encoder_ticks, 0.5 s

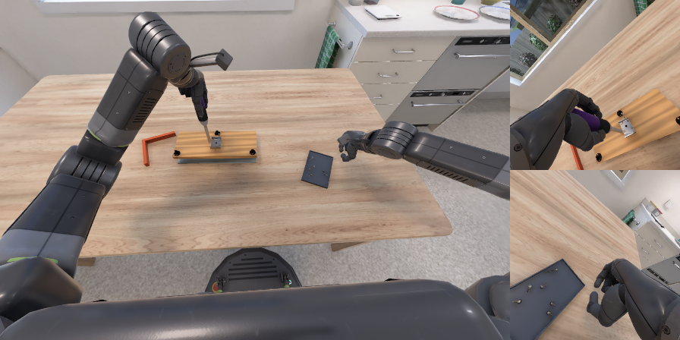R joints 71 75 -83 117 44 -57 62, 469 -345 57, 0 1 -100, 99 -11 0, 1, tips 18 35 107, 18 59 107, 6 43 74, -10 40 66, -22 39 59. L joints 69 23 -43 103 35 -109 46, 546 126 223, -2 4 -100, -100 -2 2, 22, tips 15 -24 124, 24 -59 125, 6 -62 125, -11 -43 57, -22 -42 51. Torso joints 243. Base. Head -3 53. Camera 108 -5 556, 53 -3 -85, -6 -100 0
2851,2900,1106,3375,2547,1403,2758,1,18,35,107,18,59,107,6,43,74,-10,40,66,-22,39,59,2836,2313,1557,3224,2451,813,2575,22,15,-24,124,24,-59,125,6,-62,125,-11,-43,57,-22,-42,51,243,0,0,2048,2010,2649

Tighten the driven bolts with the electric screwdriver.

2851,2899,1105,3374,2546,1403,2758,1,18,35,107,18,59,108,6,43,74,-10,41,65,-22,39,59,2838,2313,1556,3222,2453,810,2576,7,15,-50,115,22,-51,122,5,-50,120,-10,-43,56,-22,-42,51,243,0,0,2048,2009,2649
